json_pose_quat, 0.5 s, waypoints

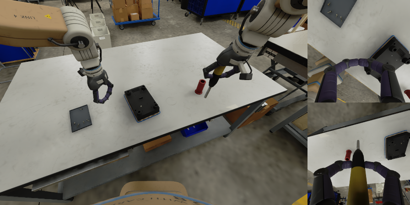R 481 -230 266, 32 6 -94, -10 99 3, 23, tips 0 -21 130, 0 18 131. L 471 214 150, 0 0 -100, 93 -37 0, 0, tips 0 6 129, 0 -6 130. Base. Head 0 50. Camera 101 3 573, 64 0 -77, 0 -100 0
{"right": {"position": [0.481, -0.230, 0.266], "rotation": [0.166, -0.046, 0.985, 0.024], "gripper": 0.023, "thumb": [0.000, -0.021, 0.130], "index": [0.000, 0.018, 0.131]}, "left": {"position": [0.471, 0.214, 0.150], "rotation": [0.001, 0.827, 0.563, -0.002], "gripper": 0.000, "thumb": [0.000, 0.006, 0.129], "index": [0.000, -0.006, 0.130]}, "base": [0.000, 0.000, 0.000], "head": [0.001, 0.874]}

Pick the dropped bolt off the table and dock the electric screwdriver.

{"right": {"position": [0.481, -0.231, 0.267], "rotation": [0.165, -0.046, 0.985, 0.025], "gripper": 0.008, "thumb": [0.000, -0.002, 0.118], "index": [0.000, -0.010, 0.110]}, "left": {"position": [0.471, 0.213, 0.150], "rotation": [0.000, 0.827, 0.563, -0.002], "gripper": 0.001, "thumb": [0.000, 0.002, 0.126], "index": [0.000, -0.003, 0.129]}, "base": [0.055, -0.119, 0.175]}
